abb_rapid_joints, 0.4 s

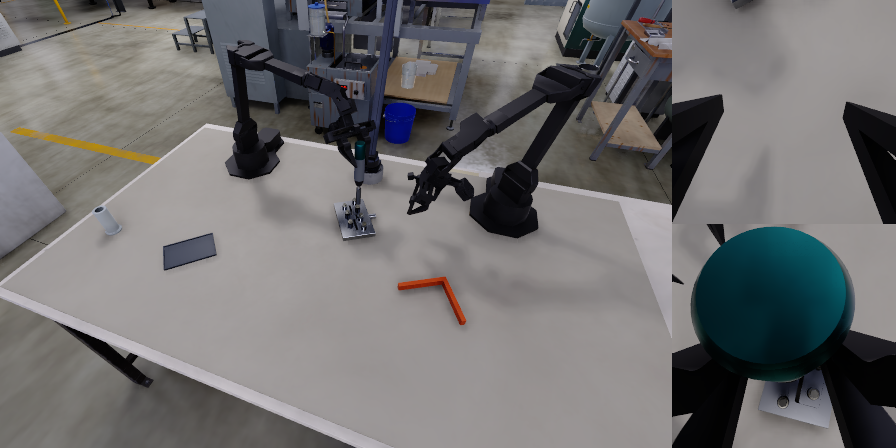R joints 80 9 91 -29 48 47, 220 22 211, 45 48 -75, 73 -69 0, 31. L joints 50 -10 125 14 51 -47, 238 192 113, 1 -32 -95, -100 0 -1, 66. Camera 967 231 738, -66 -25 -71, -34 94 -2
T_ROB_R: MoveAbsJ [80.2,8.9,90.8,-29.1,48.1,47.0], vmax, fine, tool0;
T_ROB_R: g_MoveTo 30.5;
T_ROB_L: MoveAbsJ [50.4,-10.3,125.3,14.5,51.2,-47.2], vmax, fine, tool0;
T_ROB_L: g_MoveTo 66.0;

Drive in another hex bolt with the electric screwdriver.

T_ROB_R: MoveAbsJ [80.2,9.4,90.8,-29.7,48.1,48.4], vmax, fine, tool0;
T_ROB_R: g_MoveTo 25.8;
